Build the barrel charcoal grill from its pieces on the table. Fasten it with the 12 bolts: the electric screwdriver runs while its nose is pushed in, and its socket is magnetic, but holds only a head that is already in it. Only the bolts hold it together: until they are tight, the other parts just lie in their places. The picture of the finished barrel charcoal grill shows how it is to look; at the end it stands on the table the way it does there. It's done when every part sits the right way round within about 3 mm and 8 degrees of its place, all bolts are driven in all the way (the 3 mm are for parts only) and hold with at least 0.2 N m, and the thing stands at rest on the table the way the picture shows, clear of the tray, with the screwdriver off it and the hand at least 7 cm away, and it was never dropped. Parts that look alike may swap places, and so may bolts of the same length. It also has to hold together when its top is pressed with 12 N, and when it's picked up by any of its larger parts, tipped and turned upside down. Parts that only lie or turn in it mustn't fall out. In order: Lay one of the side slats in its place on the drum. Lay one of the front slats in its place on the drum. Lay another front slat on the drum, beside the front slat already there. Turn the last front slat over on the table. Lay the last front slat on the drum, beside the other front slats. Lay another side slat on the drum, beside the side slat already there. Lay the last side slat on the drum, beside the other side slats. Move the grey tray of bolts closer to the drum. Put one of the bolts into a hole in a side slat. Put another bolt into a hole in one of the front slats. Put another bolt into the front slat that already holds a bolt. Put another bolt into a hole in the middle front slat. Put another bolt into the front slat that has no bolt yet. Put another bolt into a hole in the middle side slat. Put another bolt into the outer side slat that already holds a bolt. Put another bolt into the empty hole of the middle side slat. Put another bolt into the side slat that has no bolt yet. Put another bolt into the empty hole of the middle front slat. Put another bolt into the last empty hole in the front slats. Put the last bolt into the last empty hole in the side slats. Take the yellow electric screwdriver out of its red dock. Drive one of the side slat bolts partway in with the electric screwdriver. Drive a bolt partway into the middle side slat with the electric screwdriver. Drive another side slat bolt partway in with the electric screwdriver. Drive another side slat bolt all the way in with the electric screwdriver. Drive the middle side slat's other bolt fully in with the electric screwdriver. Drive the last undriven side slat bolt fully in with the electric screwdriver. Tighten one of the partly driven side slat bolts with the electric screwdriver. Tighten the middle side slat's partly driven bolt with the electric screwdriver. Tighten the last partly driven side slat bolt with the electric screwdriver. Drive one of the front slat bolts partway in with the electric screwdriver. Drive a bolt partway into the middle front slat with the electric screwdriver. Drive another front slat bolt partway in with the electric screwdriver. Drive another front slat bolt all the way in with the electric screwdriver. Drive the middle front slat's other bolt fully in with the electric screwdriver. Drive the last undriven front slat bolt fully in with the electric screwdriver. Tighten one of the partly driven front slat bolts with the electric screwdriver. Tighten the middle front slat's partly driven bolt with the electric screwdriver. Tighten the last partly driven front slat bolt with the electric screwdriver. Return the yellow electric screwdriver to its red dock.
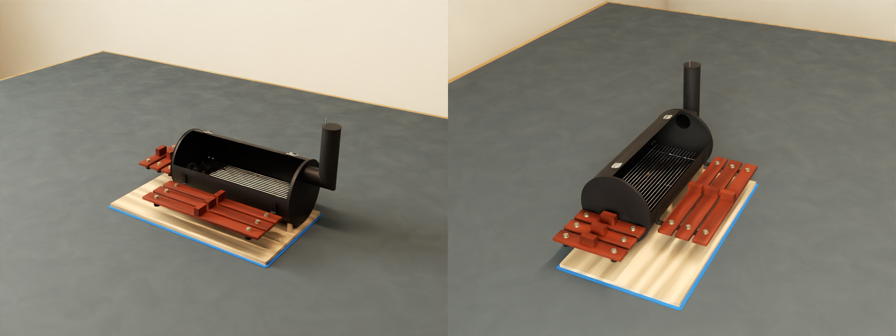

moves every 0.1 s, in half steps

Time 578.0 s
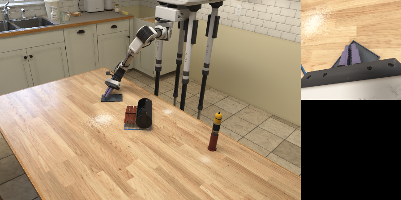C530 R433713628455565439420501560006e502603629

R546452465524496482500e603444483
R552472456529496480500e602454490
R556482454529496480500e592462495
R558488451529496480500e581470501
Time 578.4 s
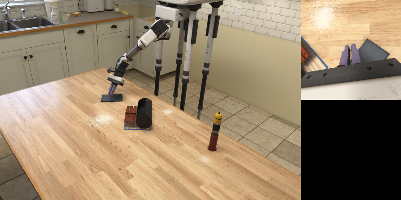C530 R444705620467581452419501558006e522593626

R560492451529496480500e571478504
R562494451529496480500e565486503
R564496451529496480500e561500499
R564498451529496480500e562522495
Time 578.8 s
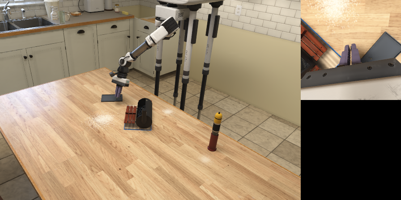C530 R457704609481593470417501556006e537590627

R562500451529496480500e563546491
R562502453531496479500e559562490
R562502455531496479500e541558492
R558504455530496482500
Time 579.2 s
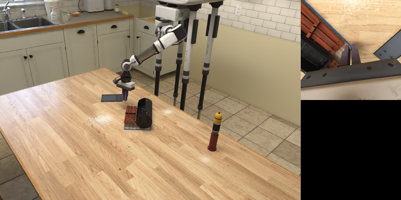C530 R471704599495600492415500553006e549601625

R551504458530496482500
R542506466526498484500
R527508478517498490500
R514508488509498493500
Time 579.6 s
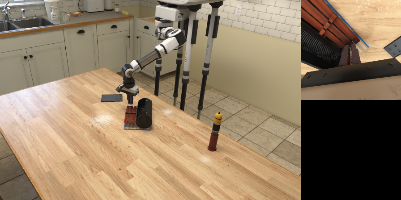C530 R479705592506599510414500551006e548607624

R505504495
hold
hold
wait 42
R500502500
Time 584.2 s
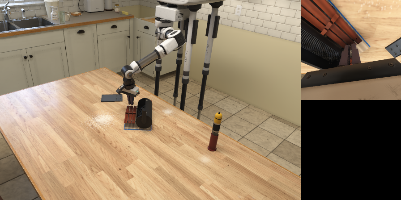C530 R480706592507599512414500551006e547608624

R500508500
R500514500
R500516500
R500516498
